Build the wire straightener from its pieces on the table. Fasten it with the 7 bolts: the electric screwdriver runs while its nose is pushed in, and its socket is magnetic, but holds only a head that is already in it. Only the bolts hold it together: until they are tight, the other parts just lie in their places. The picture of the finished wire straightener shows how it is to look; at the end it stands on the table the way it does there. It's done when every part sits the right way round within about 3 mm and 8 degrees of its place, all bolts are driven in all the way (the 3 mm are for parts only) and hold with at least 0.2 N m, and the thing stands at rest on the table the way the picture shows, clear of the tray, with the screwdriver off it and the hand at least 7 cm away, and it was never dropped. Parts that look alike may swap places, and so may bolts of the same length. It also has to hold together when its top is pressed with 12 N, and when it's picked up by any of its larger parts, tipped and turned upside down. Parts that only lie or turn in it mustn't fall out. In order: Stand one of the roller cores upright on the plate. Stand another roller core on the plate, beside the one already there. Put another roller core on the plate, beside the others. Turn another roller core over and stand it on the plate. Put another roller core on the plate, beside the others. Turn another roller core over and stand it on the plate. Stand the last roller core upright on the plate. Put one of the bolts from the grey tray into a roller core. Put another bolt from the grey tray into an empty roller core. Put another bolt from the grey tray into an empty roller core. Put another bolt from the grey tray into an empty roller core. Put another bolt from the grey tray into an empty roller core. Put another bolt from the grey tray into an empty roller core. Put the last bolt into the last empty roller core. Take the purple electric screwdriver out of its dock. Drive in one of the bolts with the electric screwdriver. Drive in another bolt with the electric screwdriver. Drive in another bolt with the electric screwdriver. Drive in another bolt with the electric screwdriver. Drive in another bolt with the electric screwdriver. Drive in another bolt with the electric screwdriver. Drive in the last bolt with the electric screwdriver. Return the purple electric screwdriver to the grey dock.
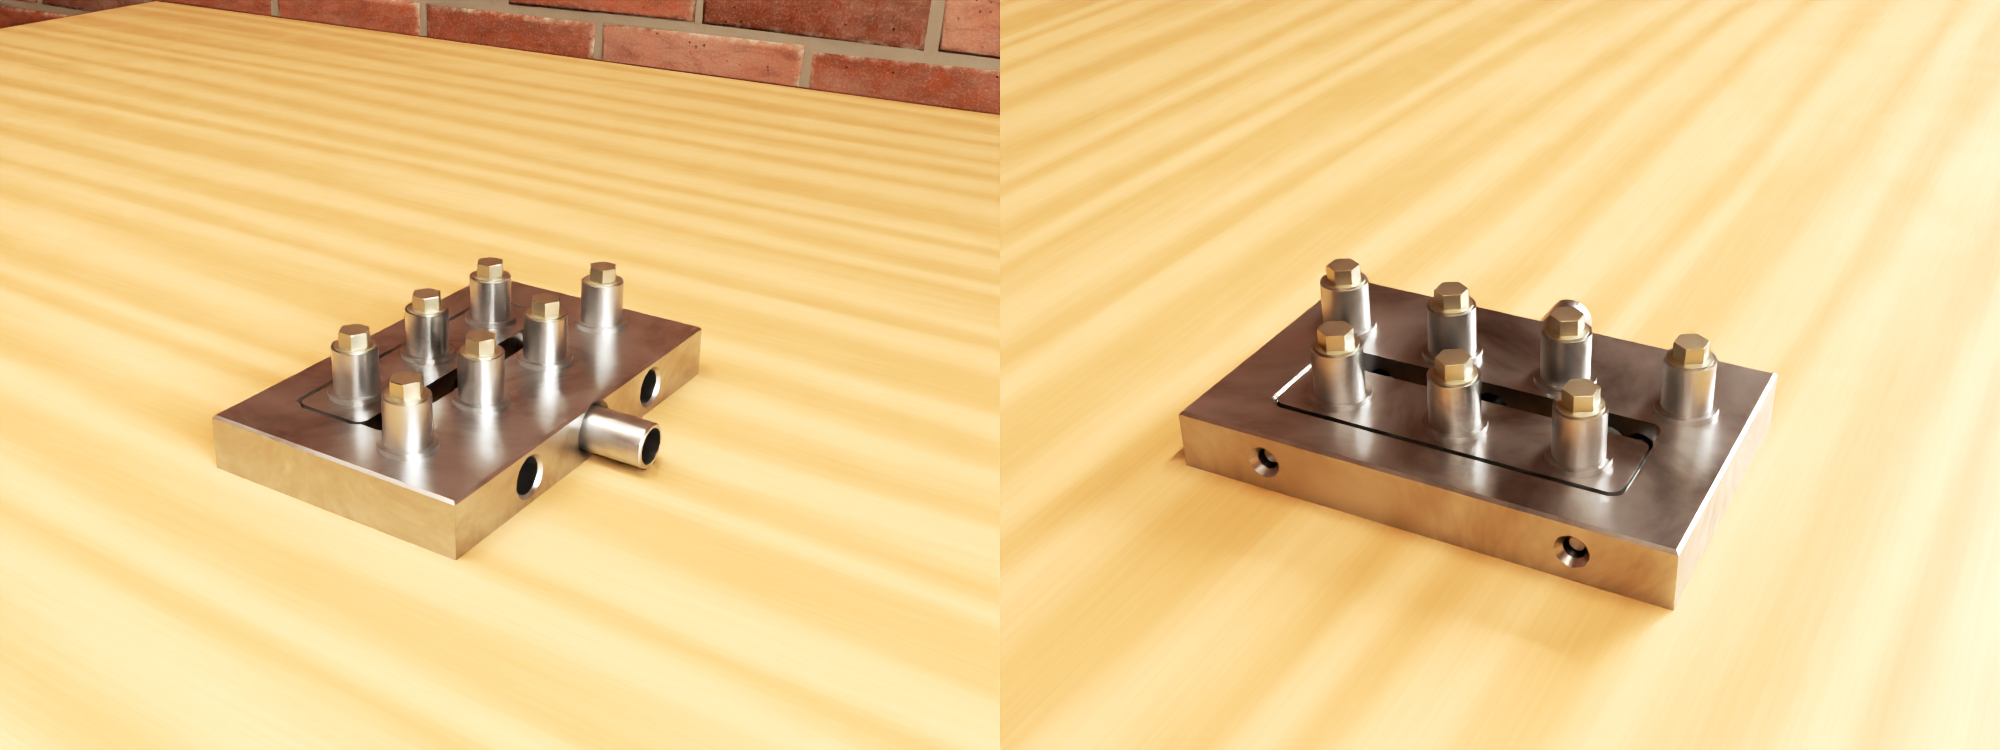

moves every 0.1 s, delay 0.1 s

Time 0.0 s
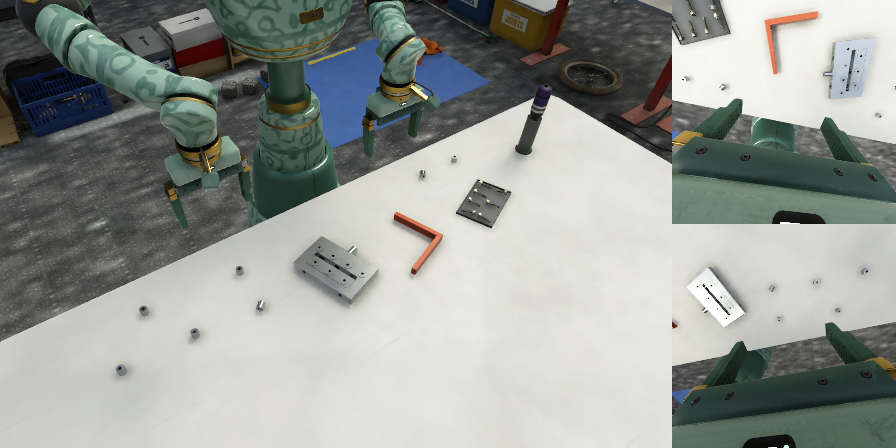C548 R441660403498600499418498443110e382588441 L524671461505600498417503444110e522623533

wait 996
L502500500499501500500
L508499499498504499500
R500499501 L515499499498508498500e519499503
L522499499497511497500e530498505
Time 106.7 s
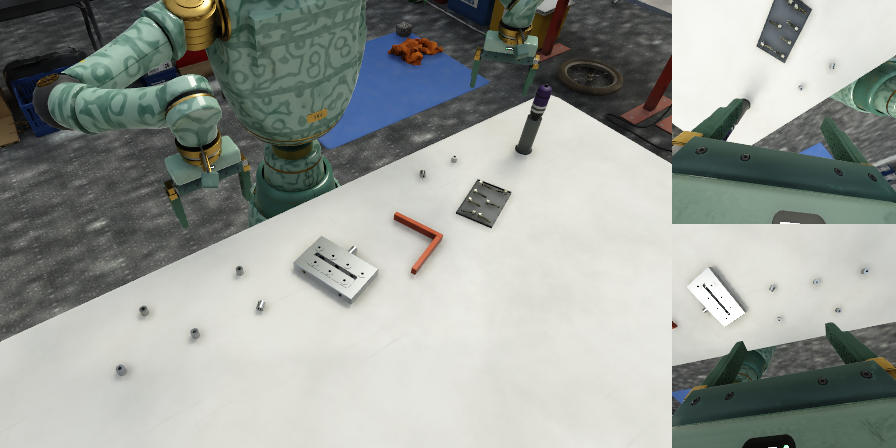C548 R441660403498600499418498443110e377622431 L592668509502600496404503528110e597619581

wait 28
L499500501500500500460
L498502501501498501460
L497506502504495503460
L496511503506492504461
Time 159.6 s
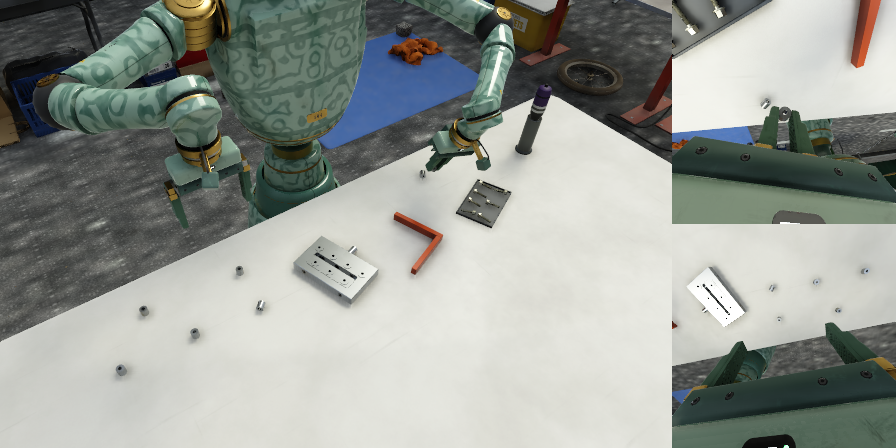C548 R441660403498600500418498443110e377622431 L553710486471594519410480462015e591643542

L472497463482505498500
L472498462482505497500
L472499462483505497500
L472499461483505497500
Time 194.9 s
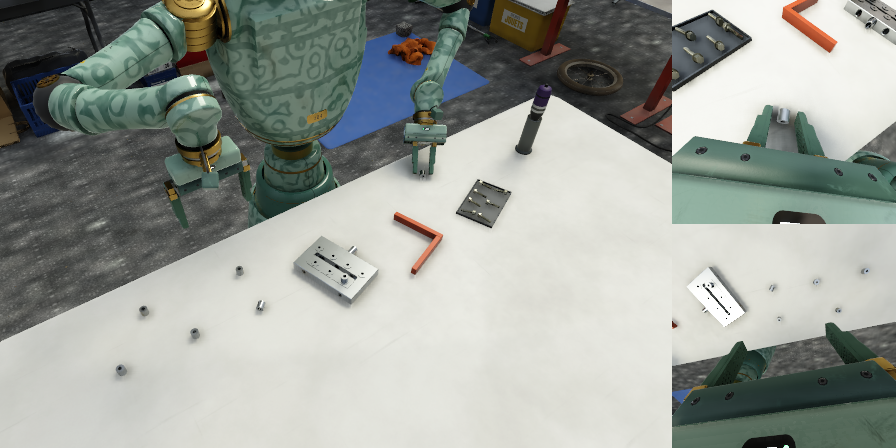C548 R441660403498600500418498443110e377623431 L554728500497561421400501504032e580651600

L500500501500500500468
hold
hold
L500500500
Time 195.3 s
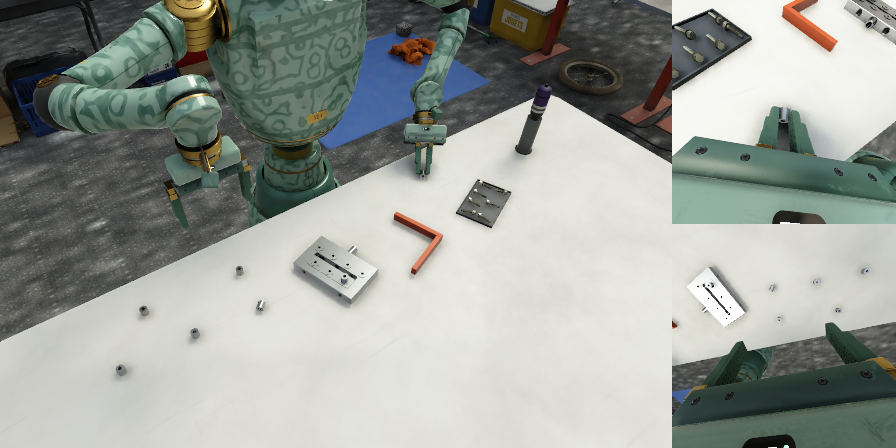C548 R441660403498600499418498443110e377623431 L554728500497561421400501504015e580651600

hold
L500496500
L500493500
L500492500
L499492500
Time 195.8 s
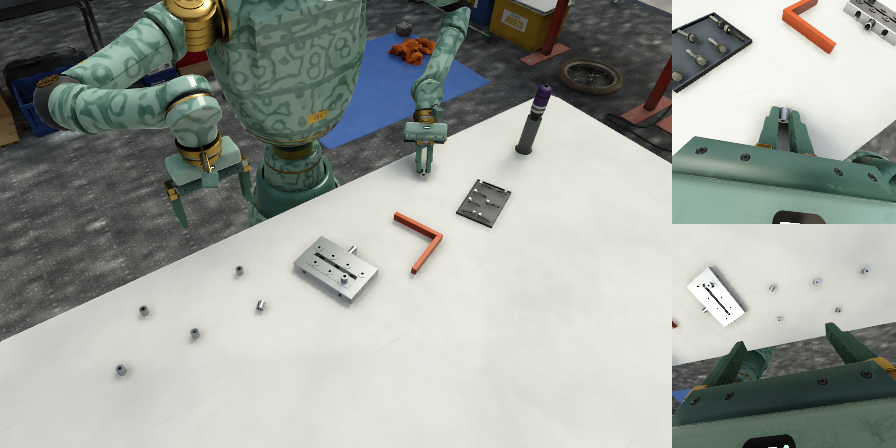C548 R441660403498600499418498443110e377623431 L554726500497562421400501505015e580650600

hold
L500498500
hold
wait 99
L499497499
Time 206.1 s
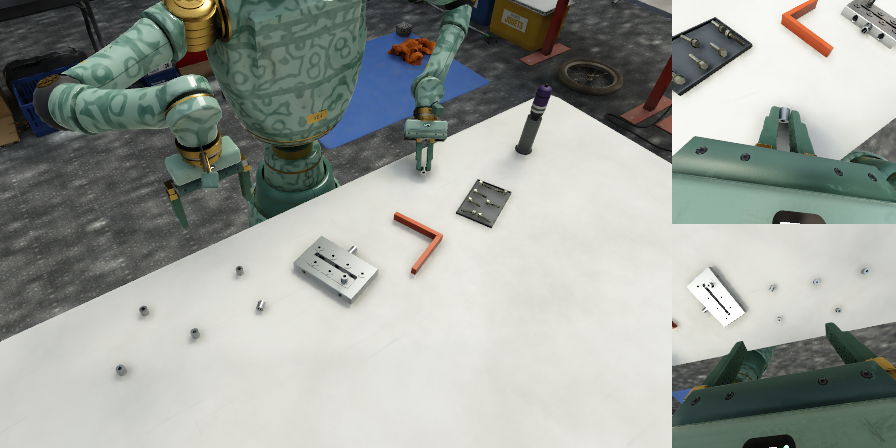C548 R441660403498600499418498443110e377623431 L554724500497561421400501504015e581649600

L499488497501499502500
L497481494502497505500
L493480487502494509500
L491483482503492513500
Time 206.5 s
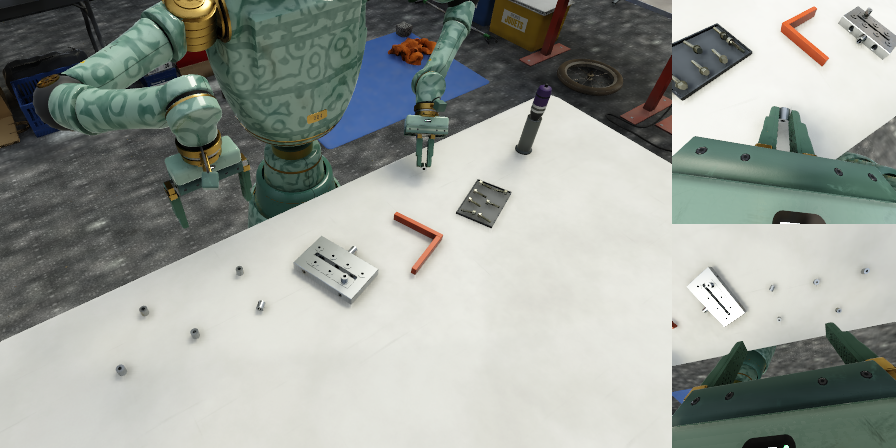C548 R441660403498600499418498443110e377623431 L553719498497563422400496501015e583647599

L490488480504491514500
L490490480504491514500
L489492480504491514500
L489493480504491514500
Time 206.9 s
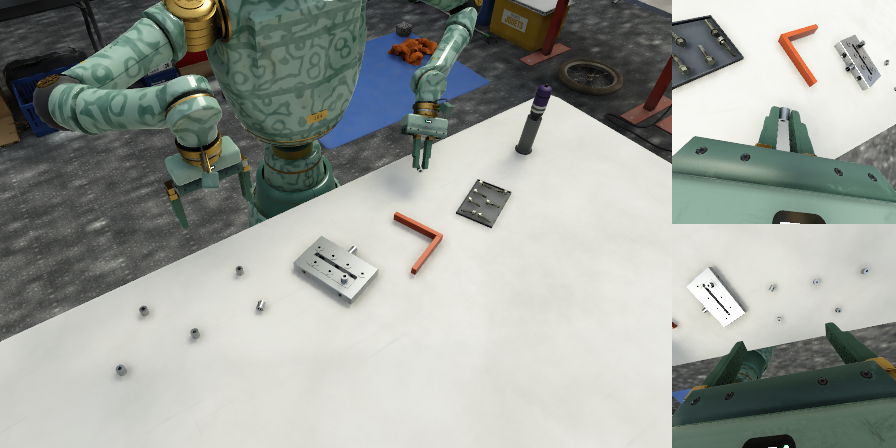C548 R441660403498600499418498443110e377623431 L548714489493566426404475486015e584651593

L490495480505490514500
L490495480505490515500
L489495480505490514500e499512479
L489495480505491514500
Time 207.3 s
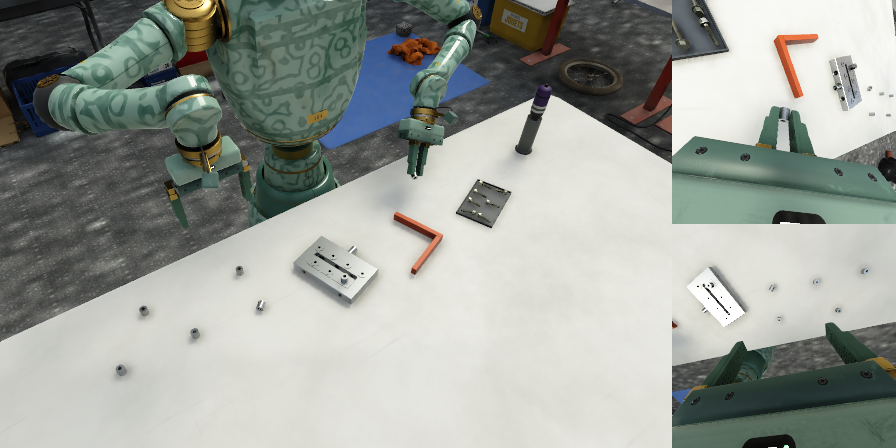C548 R441660403498600499418498443110e377623431 L543712480489570429415456470015e583658585

L489496480505491514500
L490496479505490513500
L490496479506490513500
L489497480506490513500
